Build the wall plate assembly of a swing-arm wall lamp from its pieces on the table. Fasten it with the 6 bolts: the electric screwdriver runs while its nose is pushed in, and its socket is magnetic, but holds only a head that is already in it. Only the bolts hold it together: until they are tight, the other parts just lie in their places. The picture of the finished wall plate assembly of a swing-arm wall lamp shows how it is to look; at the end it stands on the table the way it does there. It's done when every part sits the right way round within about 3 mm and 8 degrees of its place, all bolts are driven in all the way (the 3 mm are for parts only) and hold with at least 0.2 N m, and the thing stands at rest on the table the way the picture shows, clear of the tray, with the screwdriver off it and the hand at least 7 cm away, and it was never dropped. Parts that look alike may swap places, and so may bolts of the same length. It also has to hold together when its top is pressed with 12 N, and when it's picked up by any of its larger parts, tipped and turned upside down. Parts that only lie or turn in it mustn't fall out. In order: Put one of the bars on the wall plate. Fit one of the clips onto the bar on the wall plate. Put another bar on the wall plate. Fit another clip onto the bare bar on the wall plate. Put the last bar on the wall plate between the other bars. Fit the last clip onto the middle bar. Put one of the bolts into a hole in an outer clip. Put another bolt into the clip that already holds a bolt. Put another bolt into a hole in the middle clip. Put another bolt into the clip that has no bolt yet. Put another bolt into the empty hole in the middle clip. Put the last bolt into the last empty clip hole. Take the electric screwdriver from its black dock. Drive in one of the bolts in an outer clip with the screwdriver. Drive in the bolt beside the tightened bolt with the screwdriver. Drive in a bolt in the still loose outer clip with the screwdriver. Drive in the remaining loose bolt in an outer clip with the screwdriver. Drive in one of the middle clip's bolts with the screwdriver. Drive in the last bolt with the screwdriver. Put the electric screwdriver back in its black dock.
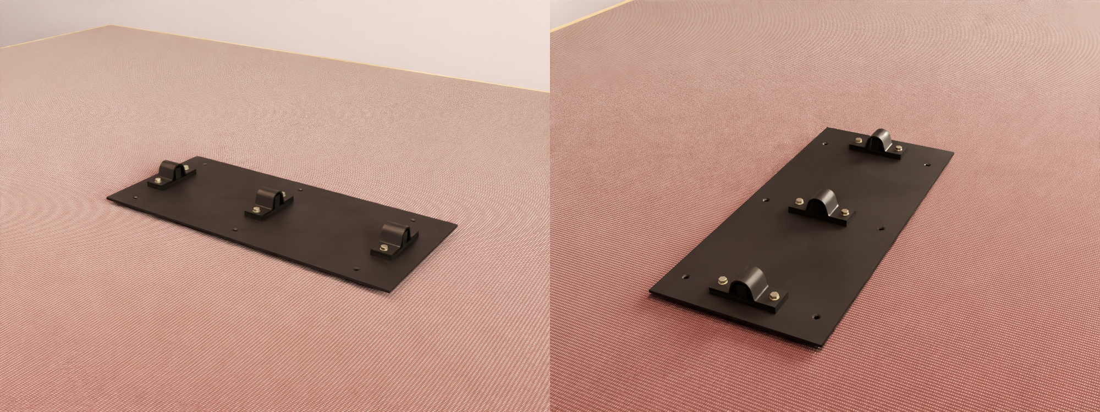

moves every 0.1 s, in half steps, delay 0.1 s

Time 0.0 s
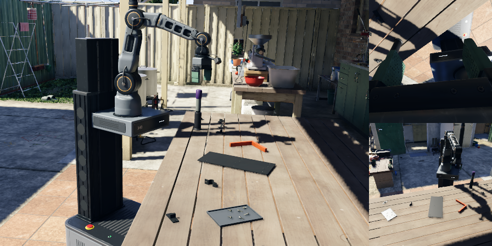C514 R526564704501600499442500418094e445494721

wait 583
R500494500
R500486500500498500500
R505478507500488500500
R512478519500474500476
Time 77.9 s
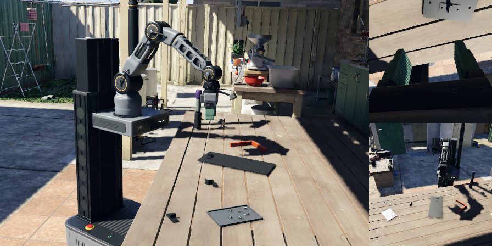C514 R536597662501600498485498401070e473507700

R496432586502462501500
R496440590502460501500
R499446597502460501500
R499452601502458501500
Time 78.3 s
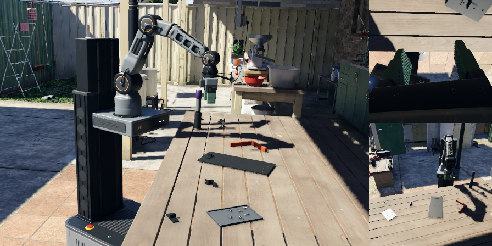C514 R535583681502600498514498401070e464500710

R501460602500458500500
R502468603500458500500
R501474605502458501500
R499478606502456501500
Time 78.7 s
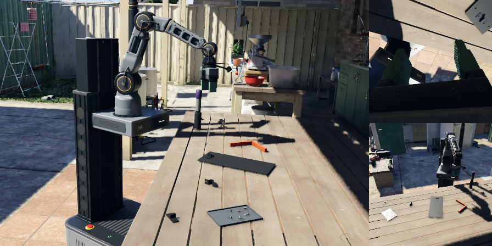C514 R535575702502600498543497410070e457496718

R498482607502456501500
R497486609502458501500
R497490609500458500500
R498496610500456500500
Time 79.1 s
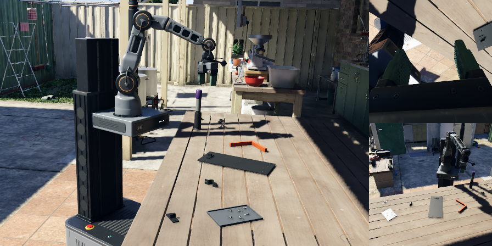C514 R534571725502600499569498427070e453495723

R499500613502456501500
R501504614502456501500
R501506614502456501500
R502512612502456501500
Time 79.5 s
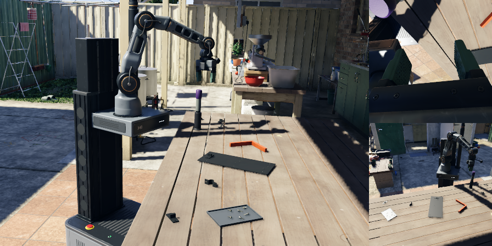C514 R534571749502600499588498453070e454495728

R504520609500458500500
R504526609500458500500
R502530608502458501500
R500534607502456501500
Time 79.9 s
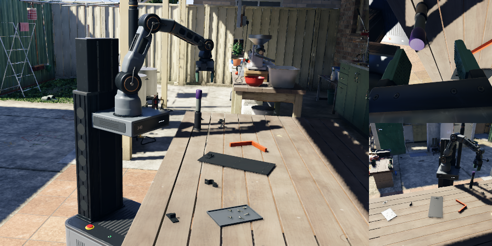C514 R534575772502600499598498482070e460498735

R500538604503458499500
R499546601503458499500
R501554598501458498500
R501562593500458500500
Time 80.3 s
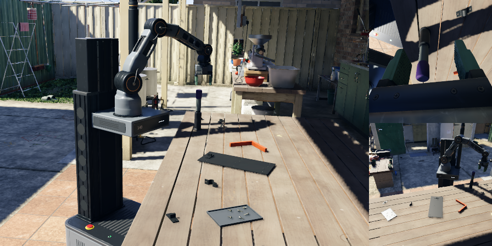C514 R533583793502600500599499513070e467503745

R500566588502460501500
R498574582502462501500
R499582578501464498500
R500590572501466498500
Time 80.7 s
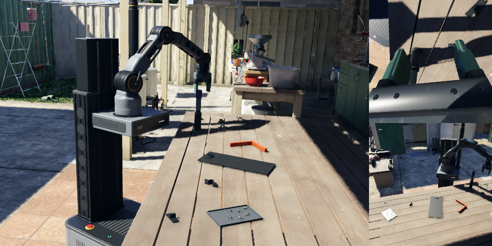C514 R533597811501600500591499541070e474513758

R501596563502468501500
R501600549502472501500
R501606538501474498500
R500604523501480498500
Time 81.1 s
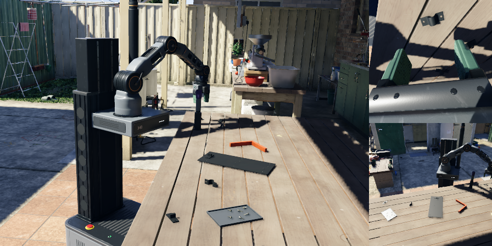C514 R533617823501600500580499560070e479525769

R502598513
R502574504
R500544500
R500518500
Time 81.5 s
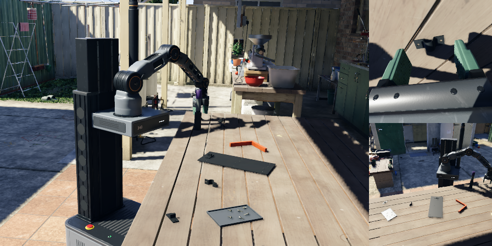C514 R533635826501600500576499565070e483537774

R500506500
hold
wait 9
R500504500500498500492
R499516497
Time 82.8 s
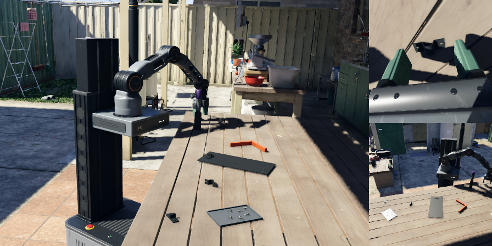C514 R533636826502600500576499565070e484538775

R501526494
R501526494
R500520496
R498514499
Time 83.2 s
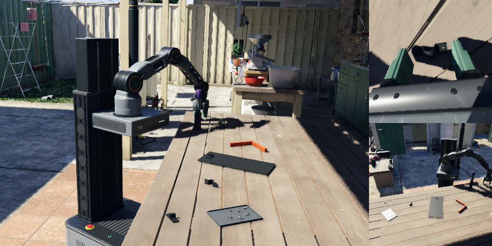C514 R533640825501600500575499566062e485541775

R500510500
hold
hold
R500500500500500500460
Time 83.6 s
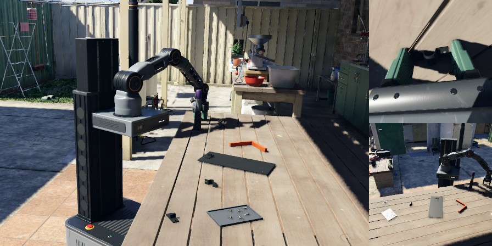C514 R533643825501600500575499566062e485542776

R500500500500500500460
R500500500500500500460
hold
R500500500500500500460
R500500500500500500490
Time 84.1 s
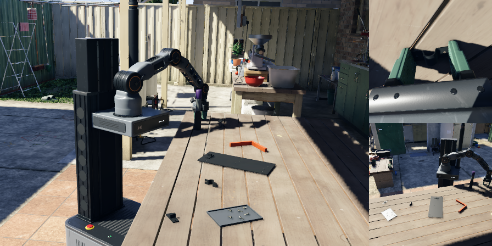C514 R533643825501600500575499566053e485542776

R500500500500500500490
R500500500500500500490
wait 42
R500492500
R498482499
R498468499
R498458499
R498452499
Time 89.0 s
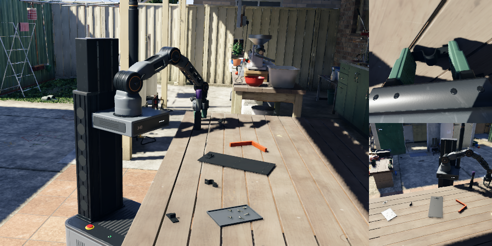C514 R533639825501600501575499566053e484539775

R498448499
R499436497
R499426495500502500500
R499412486500508500500
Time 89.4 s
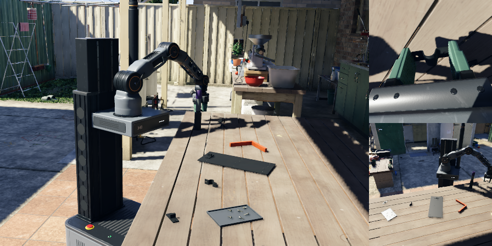C514 R533627825502600501575499566053e482533772

R501400478500516500500
R502396464499522502500
R501400454499528502500
R500406444500532500500
